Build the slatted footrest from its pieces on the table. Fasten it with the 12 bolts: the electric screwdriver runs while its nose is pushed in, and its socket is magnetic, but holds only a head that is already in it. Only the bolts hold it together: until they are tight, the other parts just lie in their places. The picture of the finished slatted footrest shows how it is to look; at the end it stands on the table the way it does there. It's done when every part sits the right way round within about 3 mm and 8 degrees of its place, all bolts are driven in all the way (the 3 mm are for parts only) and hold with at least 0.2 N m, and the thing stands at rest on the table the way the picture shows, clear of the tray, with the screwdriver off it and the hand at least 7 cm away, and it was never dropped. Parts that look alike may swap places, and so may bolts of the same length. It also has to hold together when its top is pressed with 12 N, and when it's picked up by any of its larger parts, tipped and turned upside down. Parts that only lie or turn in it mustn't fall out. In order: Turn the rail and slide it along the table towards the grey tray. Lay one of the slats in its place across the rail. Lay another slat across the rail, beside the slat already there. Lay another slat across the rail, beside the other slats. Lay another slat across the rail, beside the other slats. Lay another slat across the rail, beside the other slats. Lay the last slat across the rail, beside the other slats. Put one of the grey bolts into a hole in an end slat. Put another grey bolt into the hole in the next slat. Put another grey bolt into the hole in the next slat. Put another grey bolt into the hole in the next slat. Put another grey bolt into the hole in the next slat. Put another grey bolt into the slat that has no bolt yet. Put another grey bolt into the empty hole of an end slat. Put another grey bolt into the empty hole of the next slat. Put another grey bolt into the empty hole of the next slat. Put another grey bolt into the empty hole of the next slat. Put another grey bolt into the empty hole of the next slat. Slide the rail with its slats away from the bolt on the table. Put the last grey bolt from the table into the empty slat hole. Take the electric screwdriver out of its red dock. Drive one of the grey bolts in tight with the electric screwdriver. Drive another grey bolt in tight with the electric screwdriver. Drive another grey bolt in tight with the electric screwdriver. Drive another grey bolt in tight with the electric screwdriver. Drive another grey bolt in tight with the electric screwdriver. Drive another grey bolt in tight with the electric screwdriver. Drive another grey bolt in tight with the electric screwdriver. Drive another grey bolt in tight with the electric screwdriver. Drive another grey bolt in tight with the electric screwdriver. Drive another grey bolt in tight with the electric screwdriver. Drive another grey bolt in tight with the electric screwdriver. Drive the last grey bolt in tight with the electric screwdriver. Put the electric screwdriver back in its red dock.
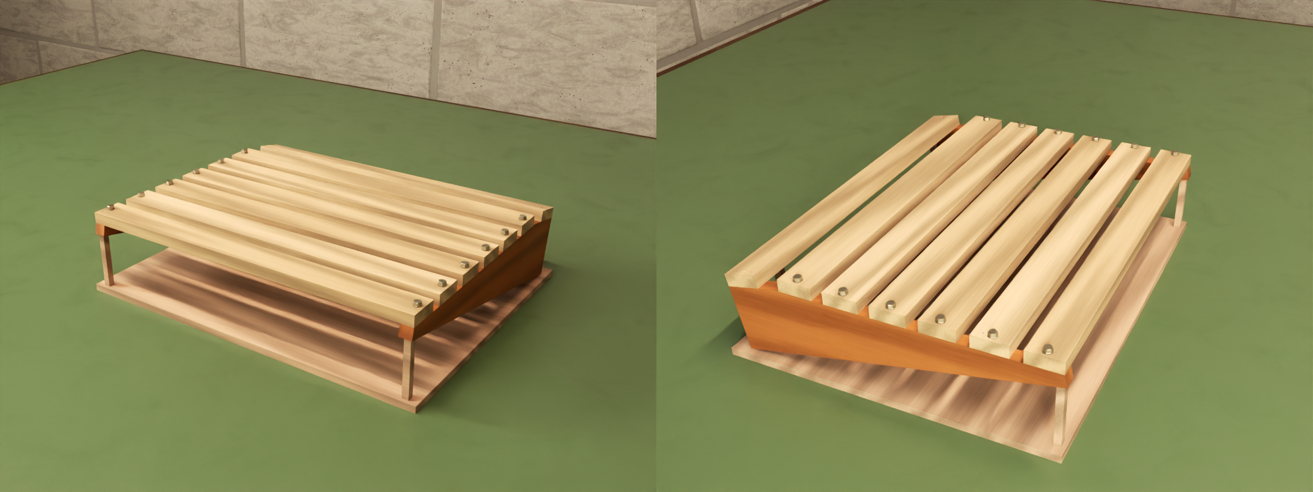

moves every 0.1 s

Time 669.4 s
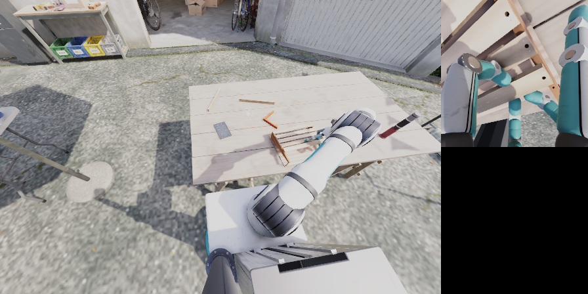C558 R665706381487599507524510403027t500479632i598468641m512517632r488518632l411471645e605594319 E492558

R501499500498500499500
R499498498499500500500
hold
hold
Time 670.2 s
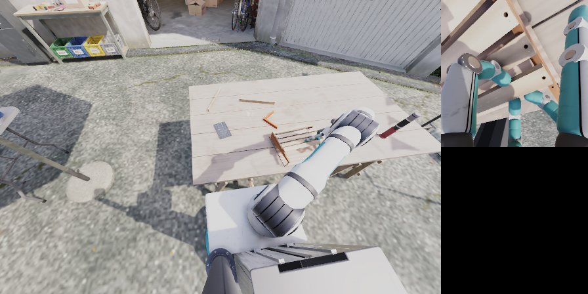C558 R665706381487599505524508403027t500479632i598468641m512517632r488518632l411471645e605595320 E492558

Rr499494497
hold
hold
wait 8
R500499499500501500500
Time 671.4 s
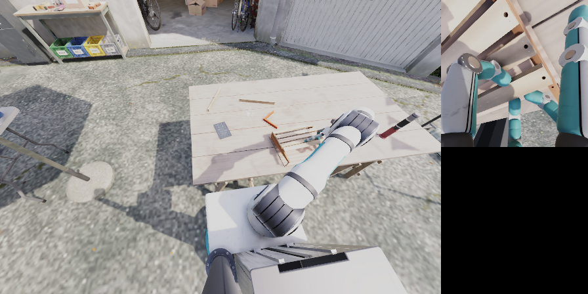C558 R665706381487599505524508403027t500479632i598468641m512517632r488518632l411471645e605595320 E492558

hold
R499499499500501500500
R497499499
R498498499
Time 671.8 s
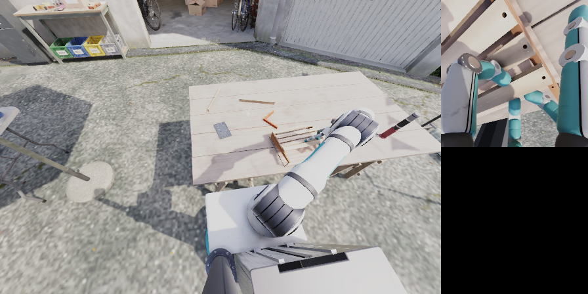C558 R665706381487599506522508403027t500479632i598468641m513517632r488518632l411471645e605595320 E492558

R500498499m501496498
R500499499
R498499498
hold
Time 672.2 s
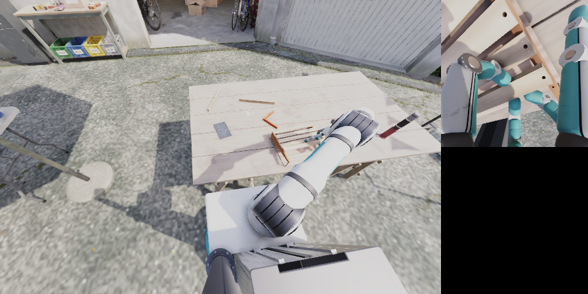C558 R665706381487599505522508403027t500479632i598468641m513517632r488517632l411471645e605594319 E492558

R500498500
R500499500500499500500
R498499499
hold
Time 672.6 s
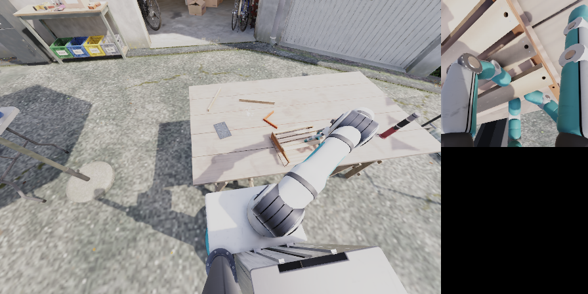C558 R665706381487599505523508403027t500479632i598468641m513517632r487517632l411471645e605595320 E492558

R501498499m502496499r499494497
R500498499
R498499499
R498499500
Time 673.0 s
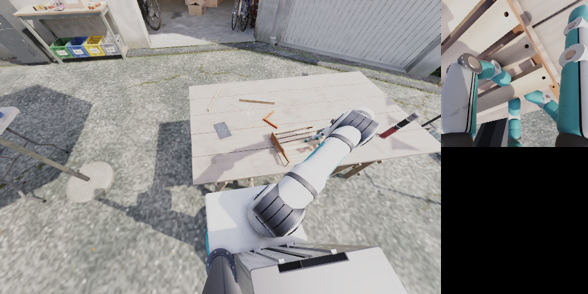C558 R665706381487599505523508403027t500479632i598468641m513517632r487517632l411471645e605594320 E492558

R501499500
R500499499500499500500t500505497
R498499498
R498498498
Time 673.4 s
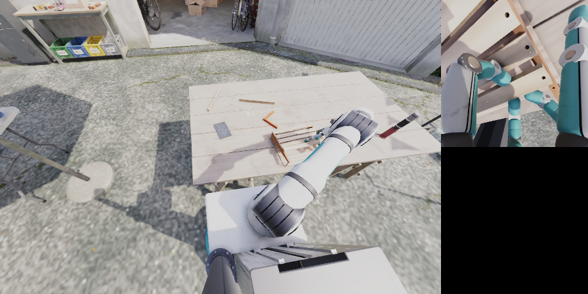C558 R665706381487599505524508403027t500478632i598468641m513517632r487517632l411471645e605595320 E492558

R501498499
R501498499
R499498499
R498498499
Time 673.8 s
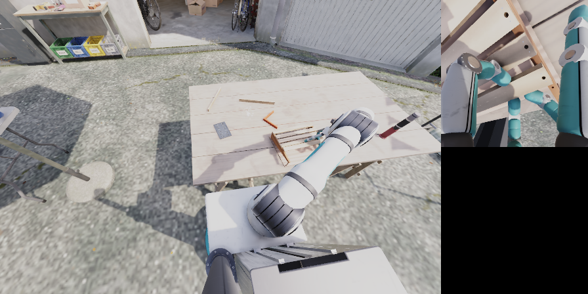C558 R665706381487599505524508403027t500478632i598468641m513517632r487517632l411471645e605595320 E492558

hold
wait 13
R500499499
R501499499m501496499
R499499498
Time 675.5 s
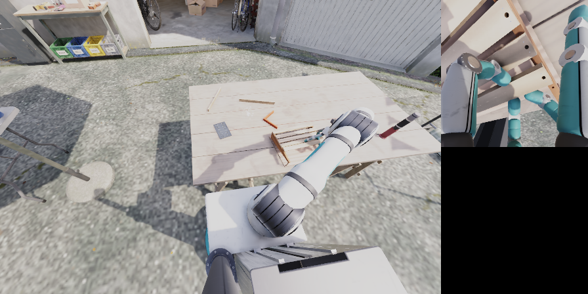C558 R665706381487599505524508403027t500478632i598468641m513517632r487517632l411471645e605595320 E492558

R497498498
R499498499
R502498499
R500499498
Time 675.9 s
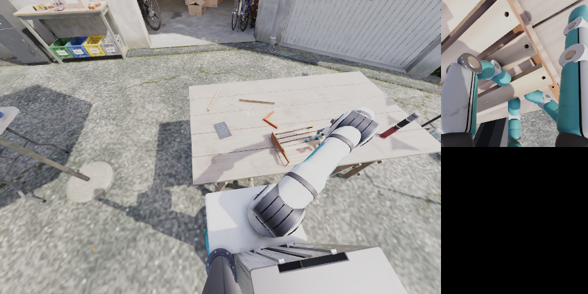C558 R665706381487599505524508403027t500478632i598468641m513517632r487517632l411471645e605595320 E492558

R497499498
R498499499
R501499500
R500499499500499500500
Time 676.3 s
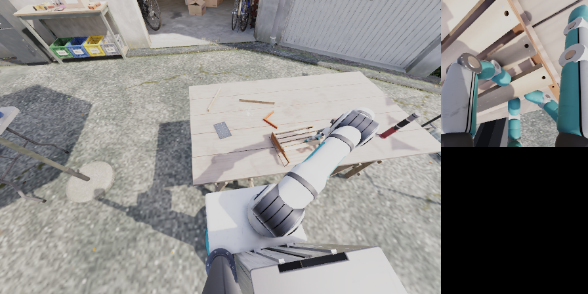C558 R665706381487599505524508403027t500478632i598468641m513517632r487517632l411471645e605595320 E492558

R498499498
R499498499
R501498500
R499499500
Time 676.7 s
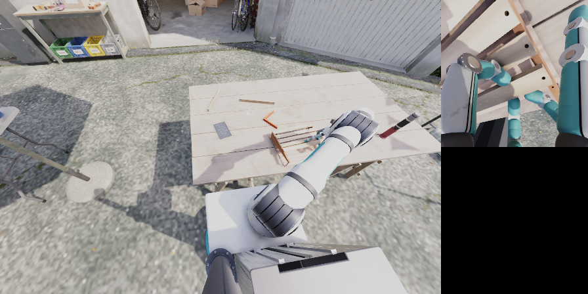C558 R665706381487599505525508403027t500478632i598468641m513517632r487517632l411471645e605595320 E492558

R497499499
R498498499
R500498499m500496498
R499499499
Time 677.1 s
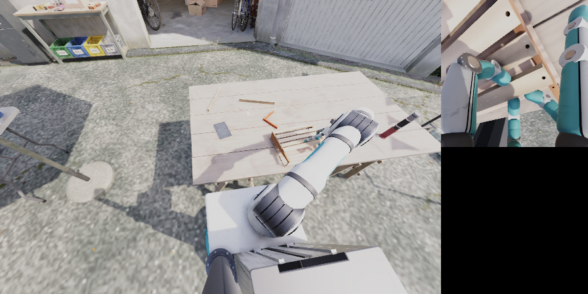C558 R665706381487599505525508403027t500478632i598468641m514517632r486517632l411471645e605595320 E492558

R498499498
R498499498501499500500
R499499499
R500499499500500500500
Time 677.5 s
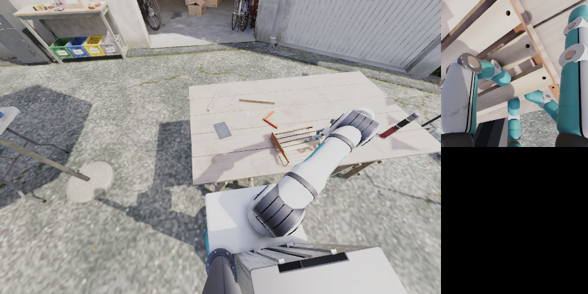C558 R665706381487599506526509404027t500478632i598468641m513517632r486517632l411471645e605594319 E492558

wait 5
Rr501495497
hold
hold
hold
hold
Rm499496498
hold
hold
hold
hold
Rr501496497
R499498499498501499500
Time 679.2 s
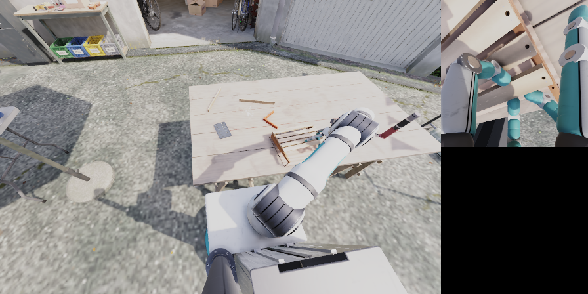C558 R665706381487599505525508404027t500478632i598468641m513517632r486517632l411471645e605595320 E492558

R499498499496501498500
R499500500
R499502500498500500500t500503498i501500499m500498499r501497499
Rt500501500i501500500m500499500r500499500
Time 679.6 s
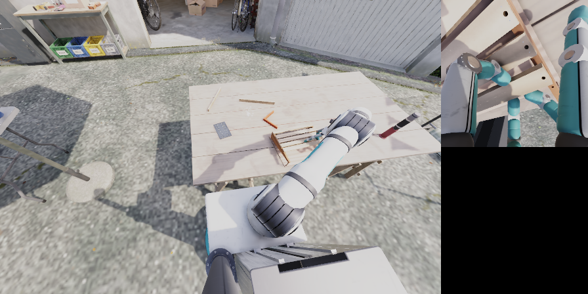C558 R665707381488599501524504403028t500478632i597469642m513517632r486517632l410471644e605596321 E492558

R499500499t500499500m500501500r500501500
R499500499500500499500m501501500r499501500
Rt500499500
Rt500498500i499500501m501501500r499501500
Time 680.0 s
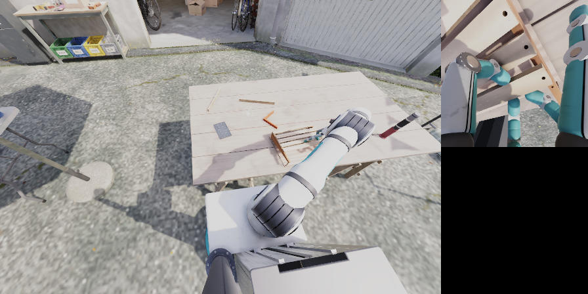C558 R665707381488599501524504403030t500477633i599468641m514518633r486518632l410470644e605597321 E492558

Ri500500501m502501500r499501500l499500500
Rt500498500
R499499499500501499500i501500499
R499497500t500498501
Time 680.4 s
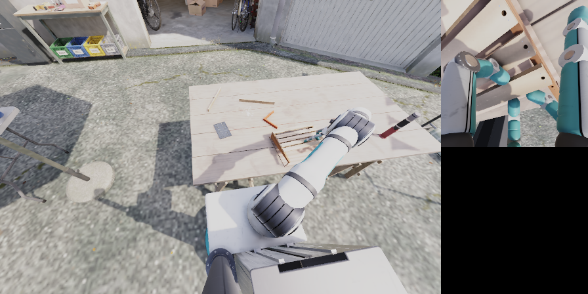C558 R665707381488599501524503403033t500476632i598469642m515519633r485519632l408470644e605597321 E492558

R499496501500502499500l501500500
R498496503i503499498l502500500
R498497503l501500500
Rt500501500i505498497l499499499
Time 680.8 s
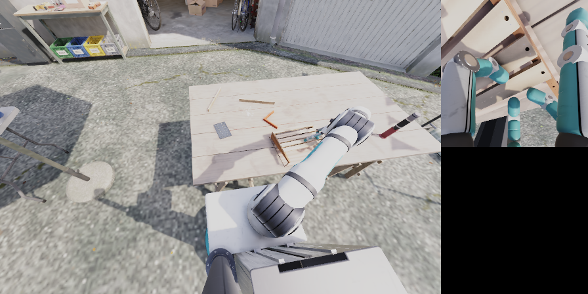C558 R665706382489599501522503403034t500474633i597469642m515521633r485519632l410470644e604596321 E492558

R500499498i505498497l497499499
R500499494m500499499
R500499492i503499498l496499498
R500498494i505498496l490497494
